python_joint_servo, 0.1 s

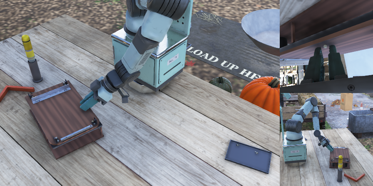R joints -56 60 -27 141 49 -36 38, 368 -6 95, 59 -48 -64, 63 78 0, 14. Camera 835 708 871, -56 -51 -66, -67 75 -1
arm.servo_j([-0.986, 1.052, -0.470, 2.455, 0.858, -0.628, 0.665])
arm.gripper.move(0.014)

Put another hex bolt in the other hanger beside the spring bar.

arm.servo_j([-1.141, 1.215, -0.480, 2.413, 1.117, -0.721, 0.658])
